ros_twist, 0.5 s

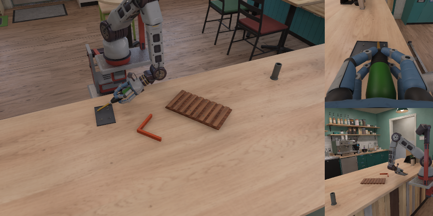R 677 -98 68, -3 -89 -46, -100 3 1, 6, tips 21 -10 145, 18 13 146, -18 13 145, -18 -12 146. Base. Camera 1757 -284 928, -70 28 -66, 38 93 0

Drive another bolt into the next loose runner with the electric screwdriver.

twist: {linear: {x: -0.001, y: 0.039, z: 0.002}, angular: {x: 0.00, y: 0.00, z: 0.00}}
gripper: {position: 0.000}
thumb: {thumb_x: 0.000, thumb_y: 0.000, thumb_z: 0.000}
index: {index_x: 0.000, index_y: 0.000, index_z: 0.000}
middle: {middle_x: 0.000, middle_y: 0.000, middle_z: 0.000}
ring: {ring_x: 0.000, ring_y: 0.000, ring_z: 0.000}
cmd_vel: {linear: {x: 0.000, y: 0.000}, angular: {z: 0.000}}
